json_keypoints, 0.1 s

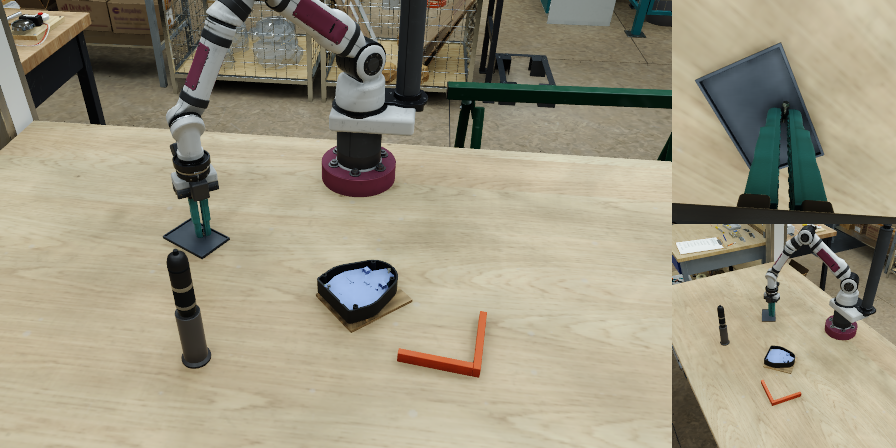R 264 -290 15, 0 0 -100, -56 83 0, 6. Camera 1242 121 795, -79 -11 -60, -14 99 0
{"arm": {"points": [263.4, -289.7, 135.0, 270.8, -300.5, 15.0, 256.4, -279.1, 15.0]}}

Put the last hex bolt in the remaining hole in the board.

{"arm": {"points": [263.2, -289.6, 135.1, 269.8, -299.2, 15.1, 257.1, -280.2, 15.1]}}
